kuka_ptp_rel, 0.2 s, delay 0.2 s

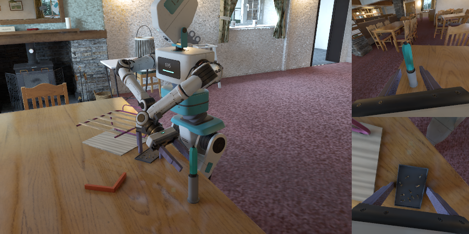R joints 92 -17 -116 74 -80 65 65, 368 141 772, 0 0 -100, -41 91 0, 114. L joints 106 42 -139 91 -113 104 -34, 447 526 904, -14 86 -48, 99 16 0, 63. Torso joints 328. Base. Camera 1086 1335 1477, -56 -76 -35, -80 60 -2

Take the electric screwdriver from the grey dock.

R: PTP_REL {A1 -0.26, A2 -0.08, A3 -0.22, A4 -0.16, A5 -0.14, A6 -0.19, A7 -0.01}
L: PTP_REL {A1 -1.89, A2 1.61, A3 1.48, A4 -0.83, A5 -2.28, A6 -0.35, A7 -0.95}
L: GRIP(42.3)
SET_torso({t1 2.4})
